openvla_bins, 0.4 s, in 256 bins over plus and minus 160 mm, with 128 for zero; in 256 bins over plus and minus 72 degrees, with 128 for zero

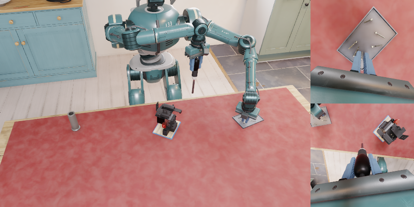R 199 -181 1236, 2 74 68, -87 35 -35, 34. L 497 91 1376, 17 57 81, 81 38 -44, 9. Base. Camera 1029, -1 -74 -68

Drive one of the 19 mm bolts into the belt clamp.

128 128 128 128 128 128 0 128 131 131 128 128 128 22 128 128 128
